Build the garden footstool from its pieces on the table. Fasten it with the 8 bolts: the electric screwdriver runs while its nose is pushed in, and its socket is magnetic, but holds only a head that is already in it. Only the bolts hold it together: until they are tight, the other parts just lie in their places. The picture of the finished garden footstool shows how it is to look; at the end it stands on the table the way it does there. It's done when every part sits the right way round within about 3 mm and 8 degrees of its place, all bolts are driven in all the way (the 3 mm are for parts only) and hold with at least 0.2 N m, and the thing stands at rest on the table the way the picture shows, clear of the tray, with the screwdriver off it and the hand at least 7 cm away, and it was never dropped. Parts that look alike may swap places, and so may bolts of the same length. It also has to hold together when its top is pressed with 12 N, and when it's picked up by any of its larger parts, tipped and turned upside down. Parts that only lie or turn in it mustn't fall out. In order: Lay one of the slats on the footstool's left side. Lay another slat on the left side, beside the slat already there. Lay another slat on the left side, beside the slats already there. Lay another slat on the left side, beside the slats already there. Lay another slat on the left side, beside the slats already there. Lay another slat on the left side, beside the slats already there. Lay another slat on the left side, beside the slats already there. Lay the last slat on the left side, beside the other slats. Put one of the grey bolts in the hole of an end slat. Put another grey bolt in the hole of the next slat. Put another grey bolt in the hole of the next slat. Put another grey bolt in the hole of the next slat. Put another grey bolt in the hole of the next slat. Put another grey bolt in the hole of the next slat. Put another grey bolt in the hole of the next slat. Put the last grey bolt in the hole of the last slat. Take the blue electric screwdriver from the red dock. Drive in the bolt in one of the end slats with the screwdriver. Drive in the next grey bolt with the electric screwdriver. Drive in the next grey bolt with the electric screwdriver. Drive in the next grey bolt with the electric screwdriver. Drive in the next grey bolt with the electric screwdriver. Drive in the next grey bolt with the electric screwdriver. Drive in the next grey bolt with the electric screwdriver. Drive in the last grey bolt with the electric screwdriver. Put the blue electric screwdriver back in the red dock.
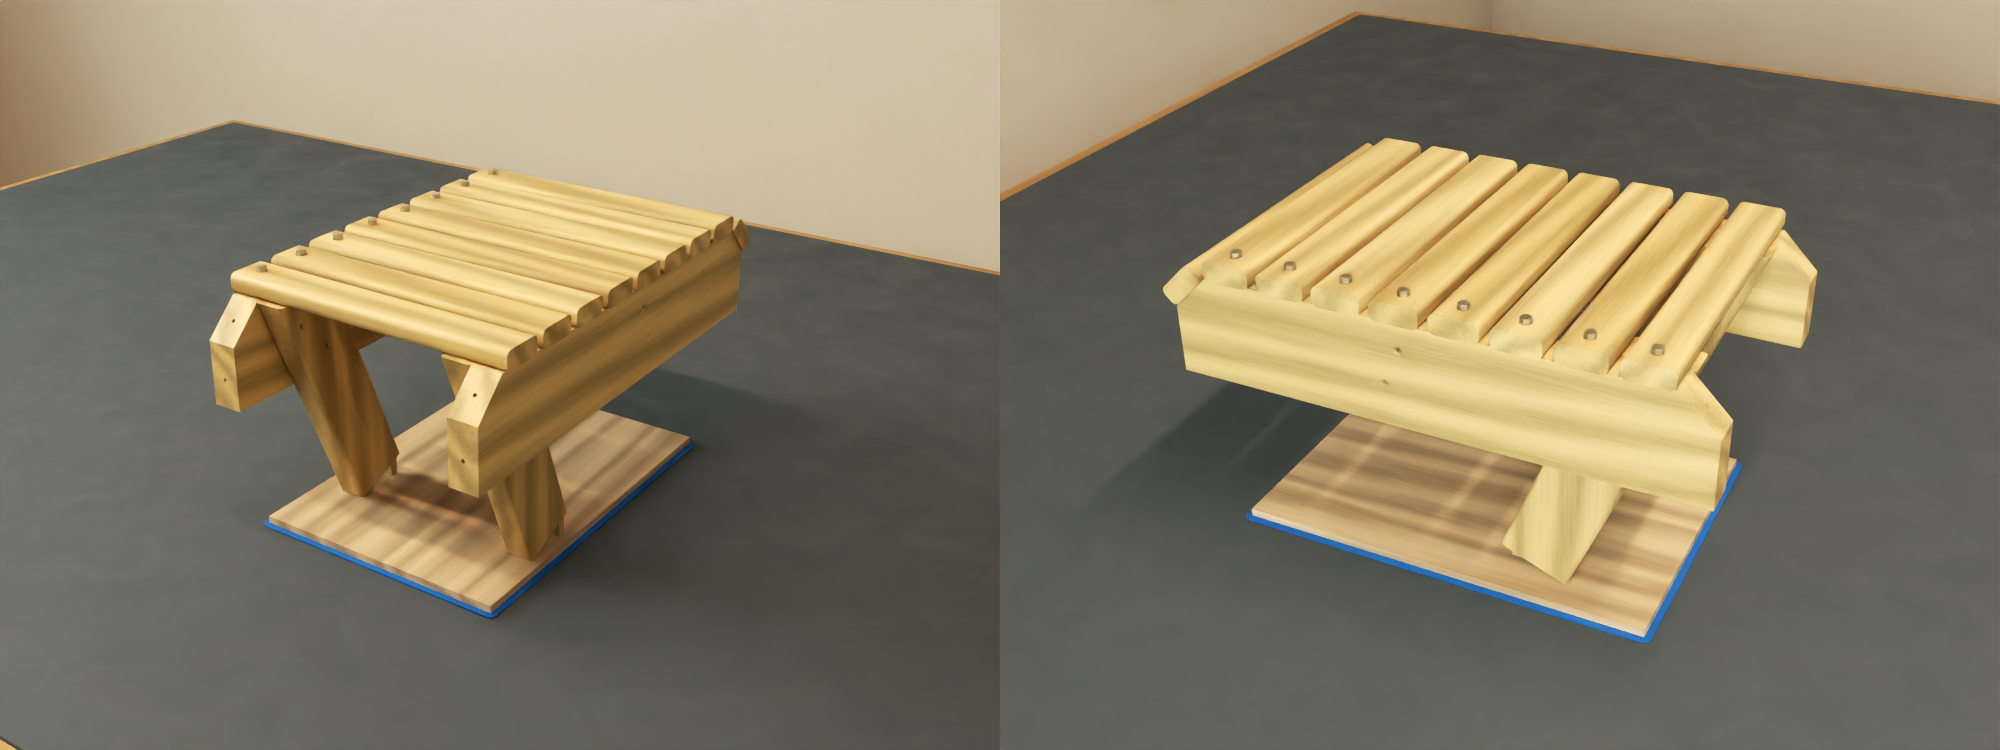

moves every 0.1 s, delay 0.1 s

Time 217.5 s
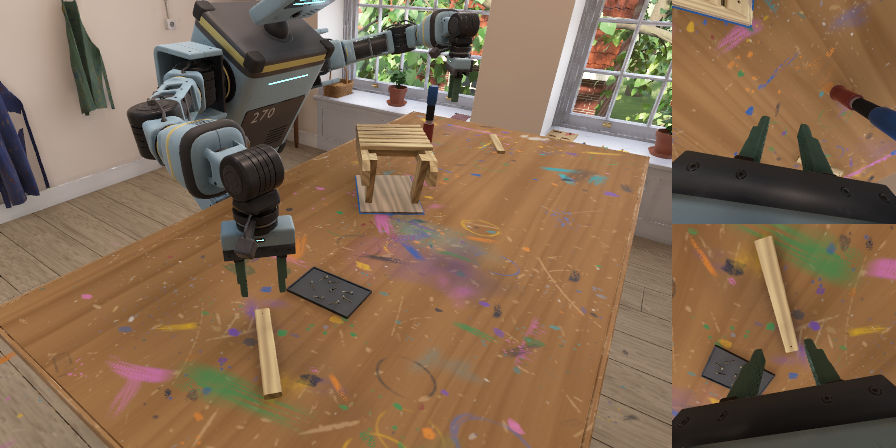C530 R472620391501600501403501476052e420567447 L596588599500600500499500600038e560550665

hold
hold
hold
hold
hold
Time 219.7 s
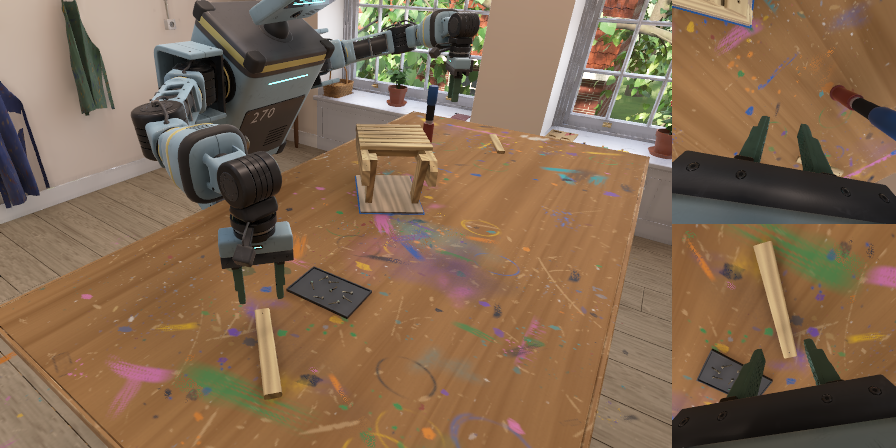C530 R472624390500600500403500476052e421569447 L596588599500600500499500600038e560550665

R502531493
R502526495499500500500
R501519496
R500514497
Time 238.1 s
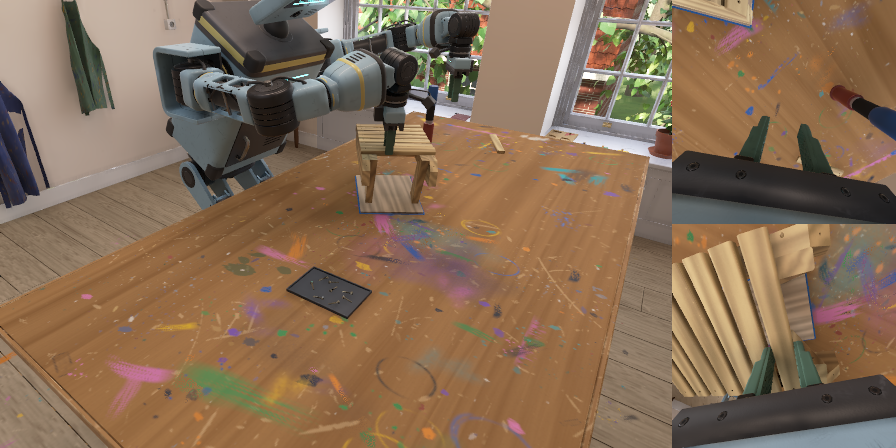C530 R537601516499598517502517402040e470562471 L596588599500600500499500600038e560550665

R500500500500500500500
R500499500
R500497500
R500492500
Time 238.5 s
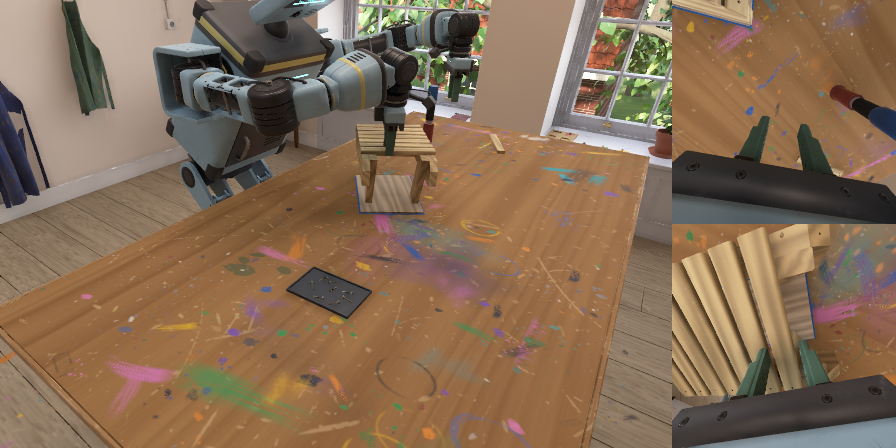C530 R537600516499598517502517402038e470562471 L596588599500600500499500600038e560550665

R500487499
R501482498
R501478498
R500479499
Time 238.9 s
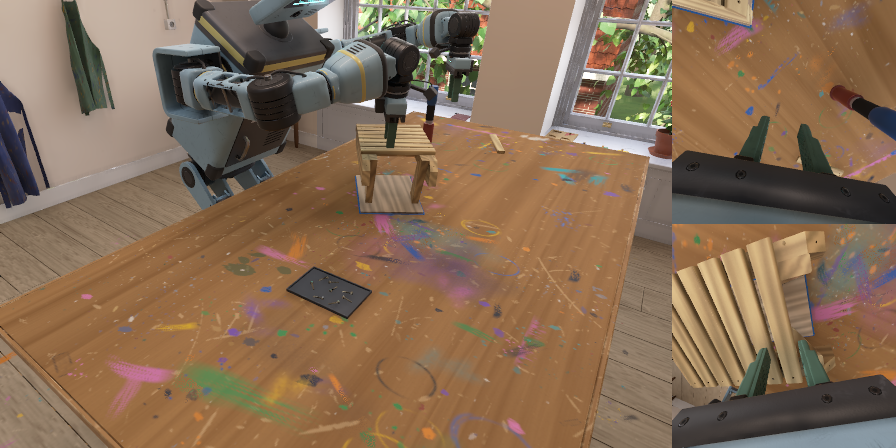C530 R537593515499598517502517402038e471558472 L596588599500600500499500600038e560550665

R499488500
hold
hold
hold
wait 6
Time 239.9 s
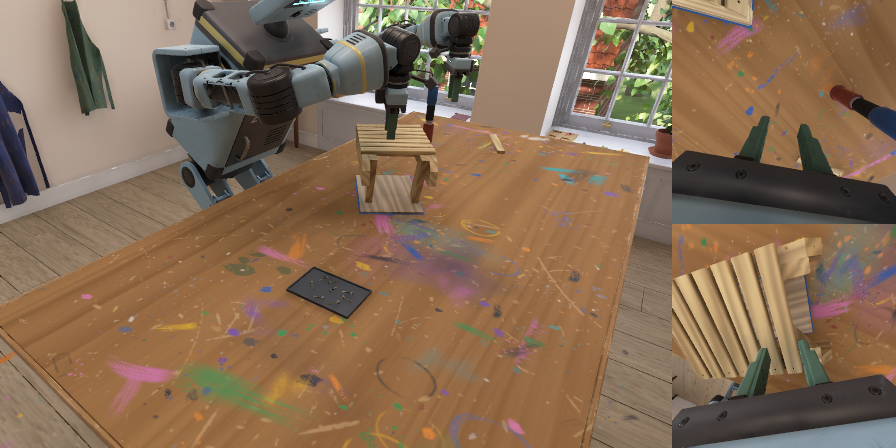C530 R537590515499598517502517402038e471556472 L596588599500600500499500600038e560550665

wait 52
B502504500
B505511500
B509518500
B513525500
B515530500
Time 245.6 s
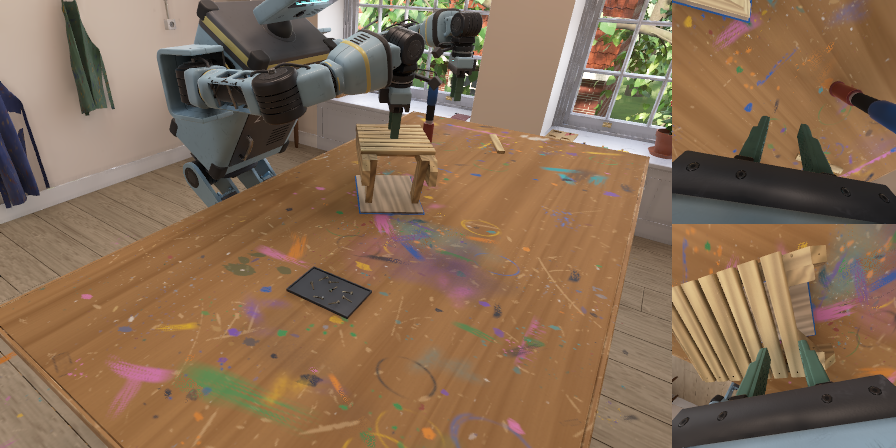C530 R542590518499598517502517402038e478556476 L601587602501600500499500600038e567550668

B516532500
B515531500
B514527500
B511522500
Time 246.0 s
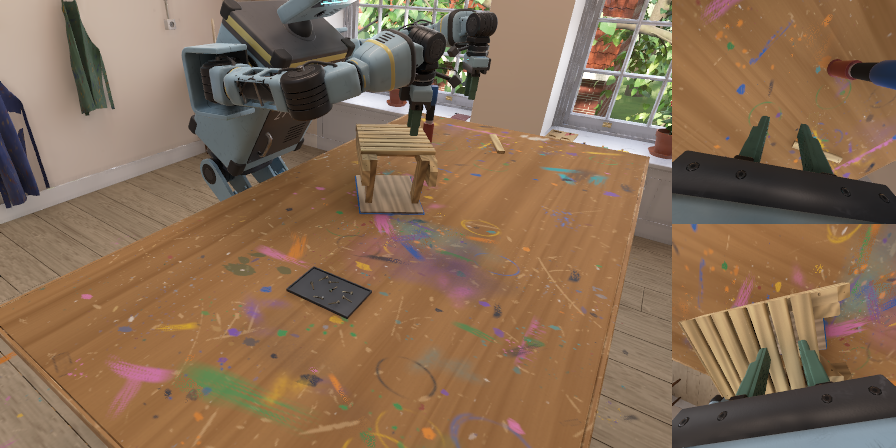C530 R556590526499598517502517402038e491556483 L615588609500600500499500600038e580550675

B508516500
B504508500
hold
hold
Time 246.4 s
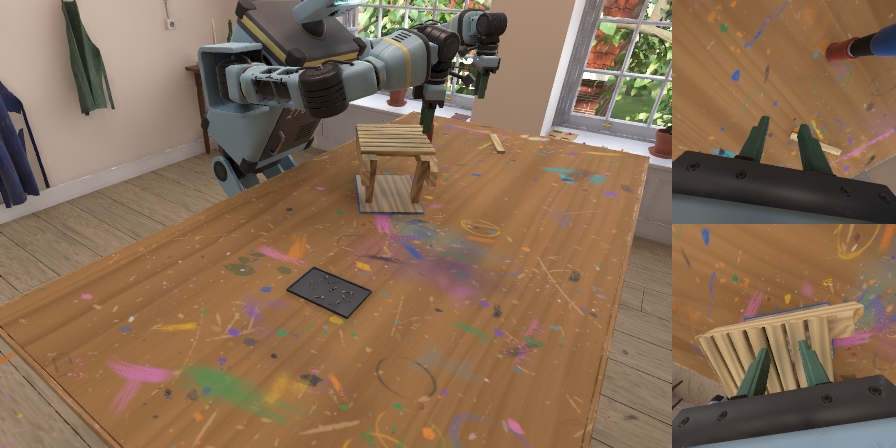C530 R562590529499599517502517402038e496556485 L621588612500600500499500600038e585550678

hold
R501500500
hold
hold
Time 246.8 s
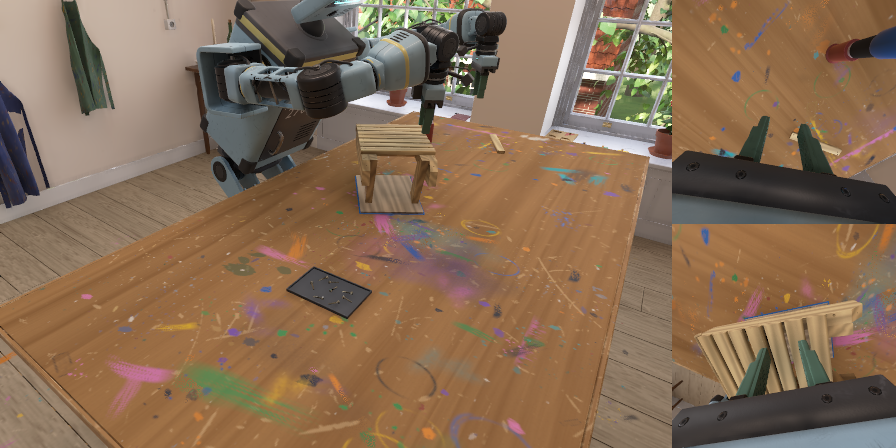C530 R561590528499598517502517402038e495556485 L621588612500600500499500600038e584550678

hold
hold
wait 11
L500500500500500500514
L504504505500497500500
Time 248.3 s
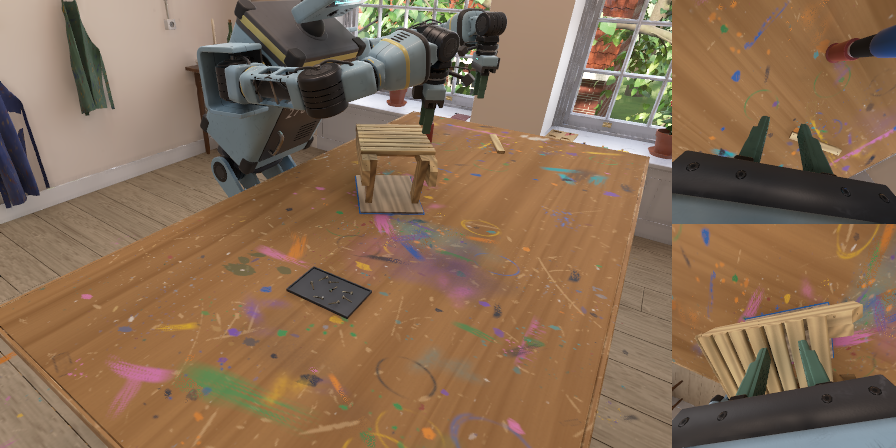C530 R561590528499598517502517402038e495556485 L621588612500600500499500600038e584550678

L509508512500493500500
L516513519500488500500
L522516525500482500500
L526518530500477500500
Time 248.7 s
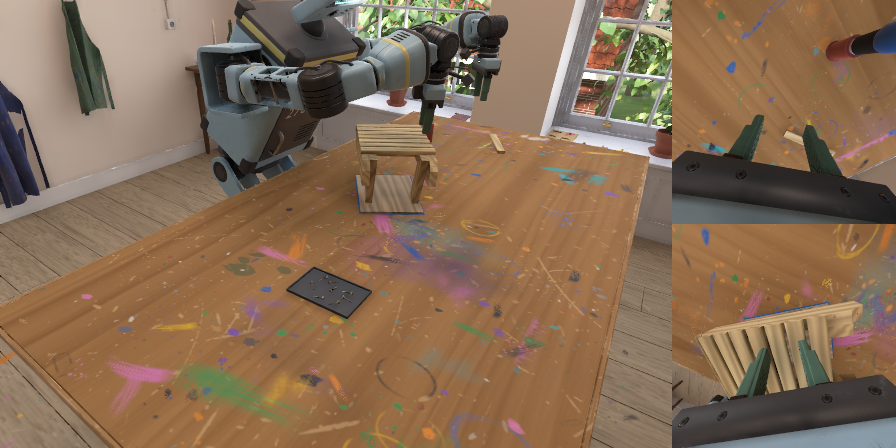C530 R561590528499598517502517402038e495556485 L626592618500600500485500599052e583553681

L528520533500473500500
L528521533500470500500
L528522532500469500500e498504506
L529522532500469499500
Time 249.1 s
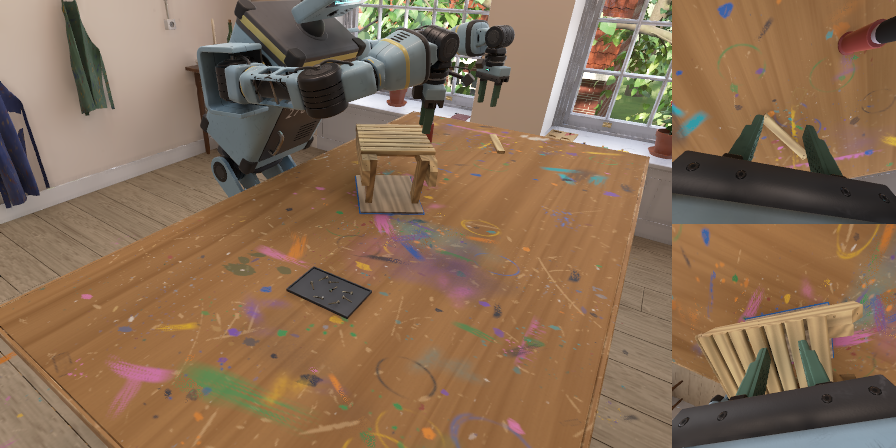C530 R561590528499598517502517402038e495556485 L638601632500600500446500584052e582556684

L529521532501469499500
L529522533501469500500
L529521533500470500500
L527521533500473499500
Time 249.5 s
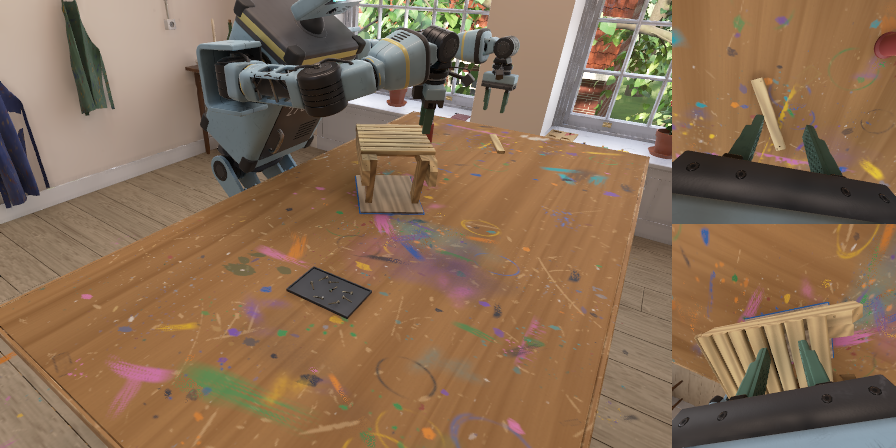C530 R561590528499598517502517402038e495556485 L650610647499600500413499550052e583559683

L525520531500476499500
L522517526500481499500
L518513520500487500500
L511507512500493500500
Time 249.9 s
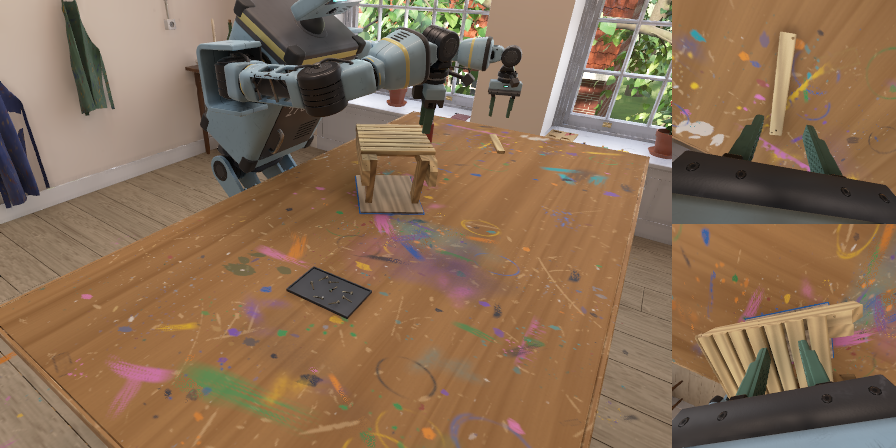C530 R561590528499598517502517402038e495556485 L660618659499600499402500519052e586562676

L504502504501497499500
hold
hold
hold
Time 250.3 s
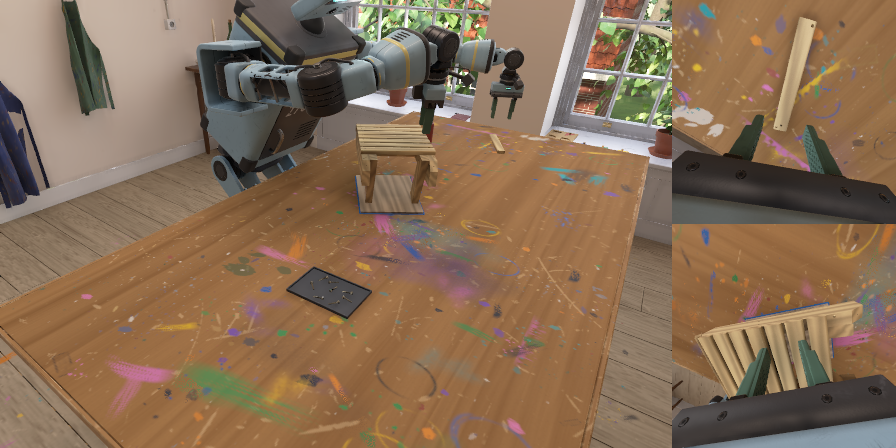C530 R561590528499598517502517402038e495556485 L662619662500600500401500514052e586563675

hold
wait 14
L500501500
L498508498
L497517495499501500500
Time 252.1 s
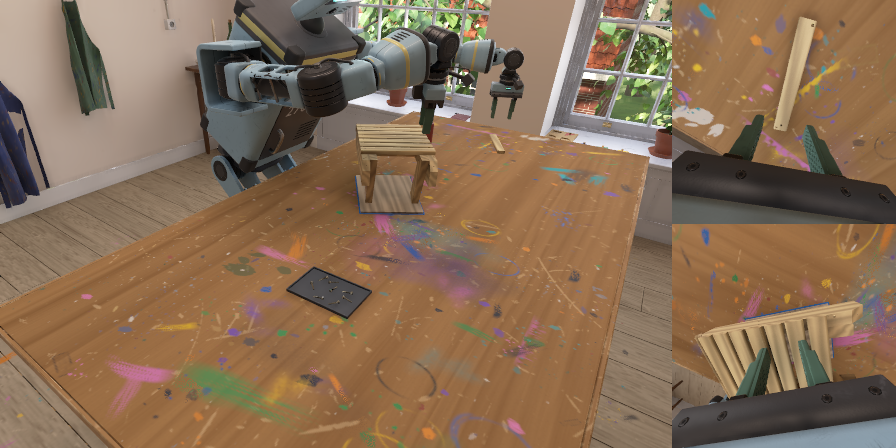C530 R561590528499598517502517402038e495556485 L662621661500600500401500514052e586563676

L497524494
L498528494
L499528495
L499524496
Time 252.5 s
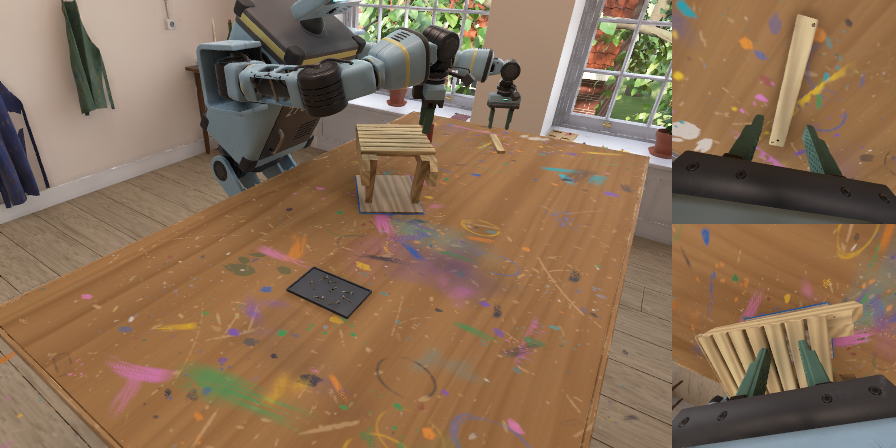C530 R561590528499598517502517402038e495556485 L661632659500600499401500515052e586568675

L499519497
L499516498
L500512499
L500508499
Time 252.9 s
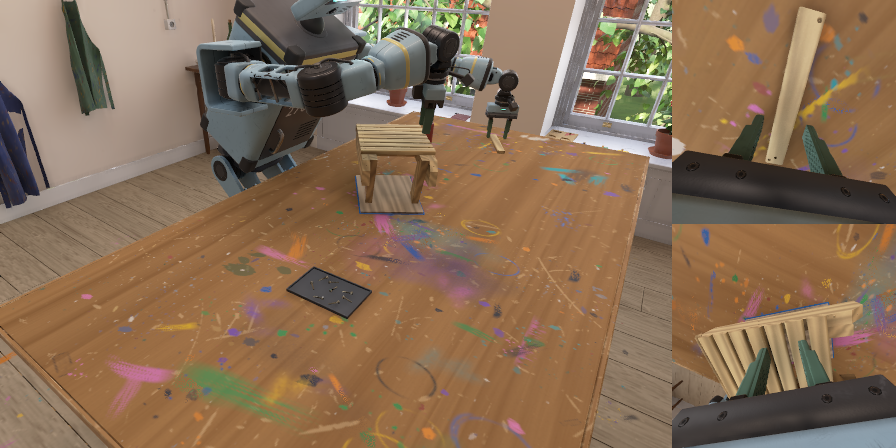C530 R561590528499598517502517402038e495556485 L661639658500600499401500515052e586571674

L501505499
L500505499
L500504500
hold
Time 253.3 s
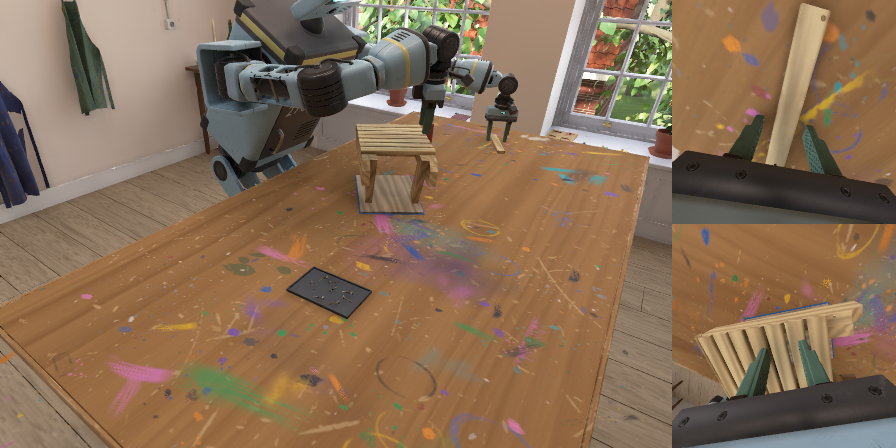C530 R561590528499598517502517402038e495556485 L661642657500600499401500515052e587572673

L500500500
L500500500501500500460
L500500500501500500460
L500500500500500500460
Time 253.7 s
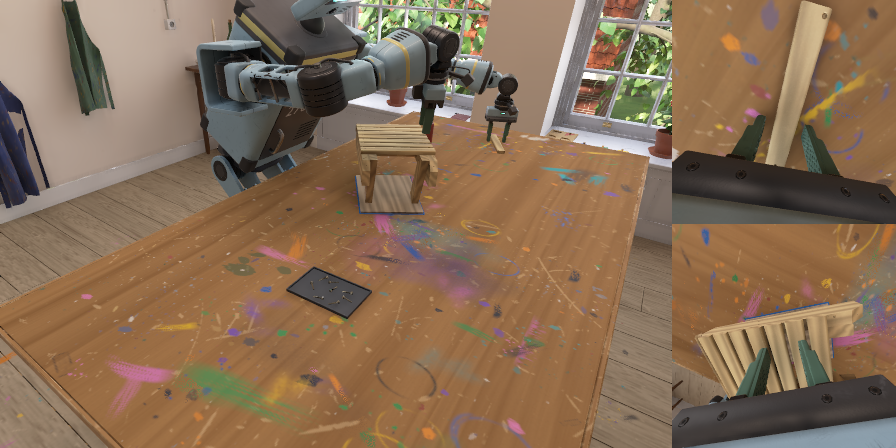C530 R561590528499598517502517402038e495556485 L661642657500600500401500515034e587572673

L500500500500500500466
hold
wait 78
R500499499 L500499500
R501494495502504499500 L497494496
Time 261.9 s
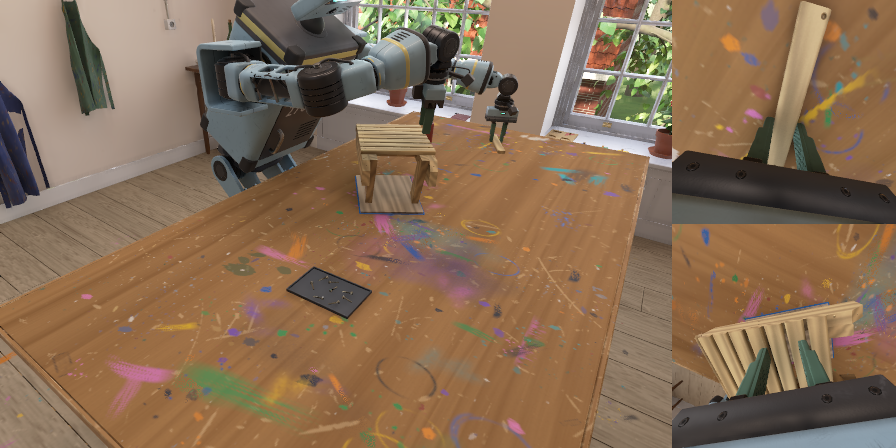C530 R561590528499598517502517402038e495556485 L661642657500600500401500515027e587572673

R502488491505509499514 L493487490499499500500
R502486490509517498500 L488480481498499501500
R504487491513525498500 L483475473496498503500e497486511
R504489492516528500500 L479473466495497504500
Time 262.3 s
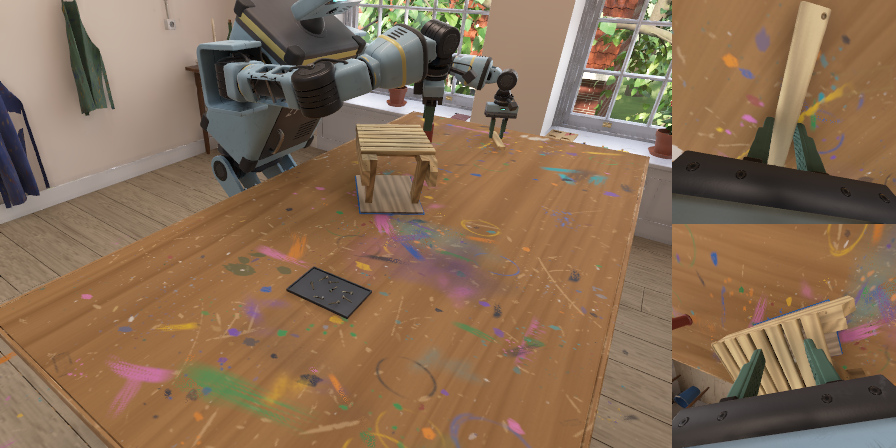C530 R563584524507595529478530407052e491556481 L656634649499600497401499513027e585568678

R504489492518528501500 L477473463494496505500
R504488493519527502500 L477473461494496506500
R504490493519527503500 L477473462493496506500
R504490493520526505500 L478473462493496506500
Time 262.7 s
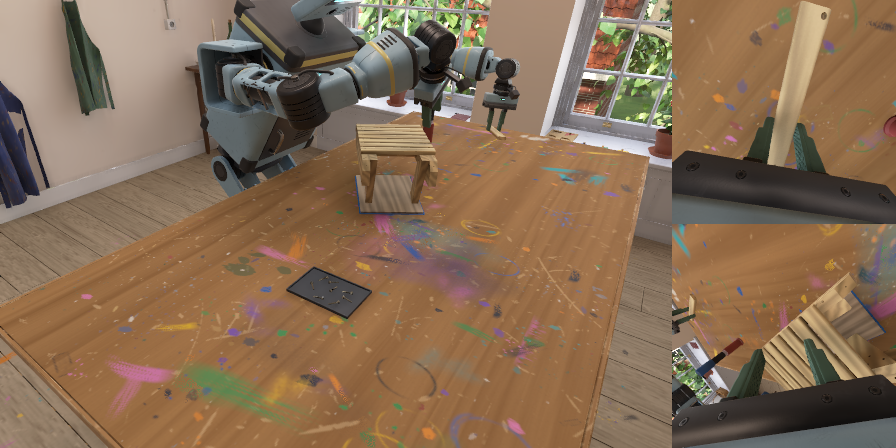C530 R565579521521585549443551436052e484561475 L646622633492599488401493508027e585565680

R504489494522524506500 L477474463493495507500
R504490493522523507500 L476475462492495507500e501492496
R504491493523522508500 L476474462492496507500
R503490493524521509500 L476474461492496507500
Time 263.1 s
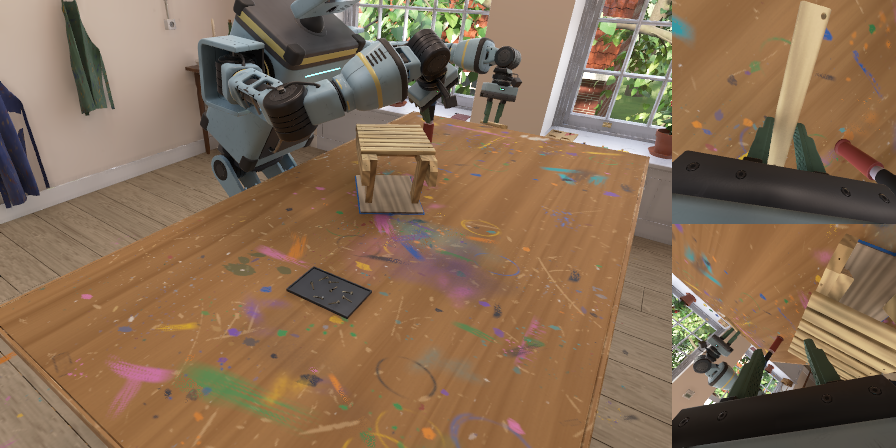C530 R566574518533568565421558479052e477565472 L636610617484596476401484502027e585562678

R503493492524519510500 L476476461493495508500
R504489492525518510500 L478472461493495508500
R503490492526517512500 L477472461492495508500e504493490
R503490492527515513500 L476473461492495509500
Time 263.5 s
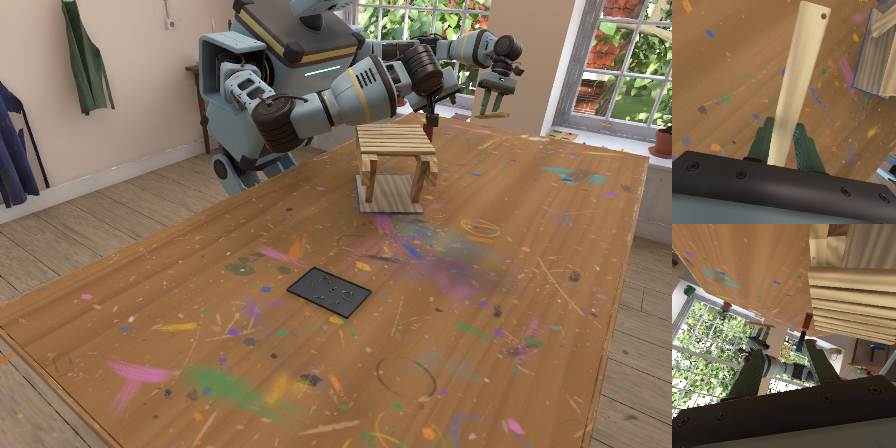C530 R568570514543548577412543522052e472572469 L626599600475590464404472497027e587560674

R503489492527513513500 L475472461492495509500
R504489491527512513500 L476472461493495509500
R503490491528510513500 L475473461493496509500e504495487
R503490491529508514500e494514498 L475474461492496509500
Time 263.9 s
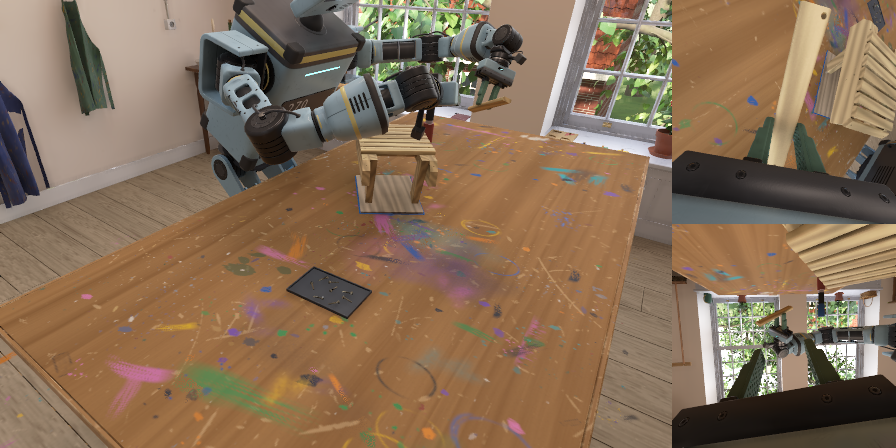C530 R569566510550523583414509549052e469579469 L615587582466582453409459494027e589558668

R502490491529506515500 L475473462493496509500
R502485491529505514500 L476472462493496509500
R502490490529503514500 L476476462493496509500
R502488489529501514500 L477475461493496509500
